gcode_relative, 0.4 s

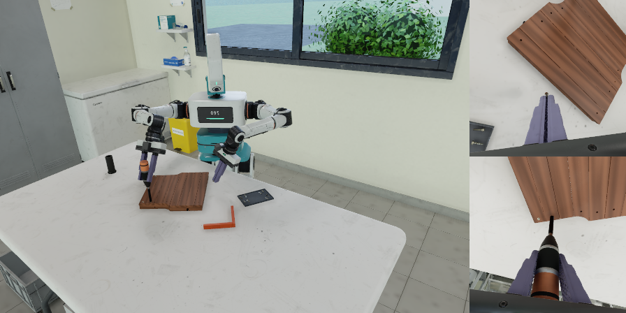R 698 -216 161, 52 -14 -84, 26 97 0, 36. L 544 68 79, 0 -42 -91, -53 -77 36, 2. Base. Camera 1914 384 875, -89 -14 -44, -14 99 -4

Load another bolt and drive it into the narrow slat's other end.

T1 G91 G1 X0.0 Y0.0 Z0.0 A0.0 B0.0 C0.0 S0.0
T2 G91 G1 X-16.2 Y-66.8 Z3.5 A-7.5 B-12.3 C-18.1 S0.2
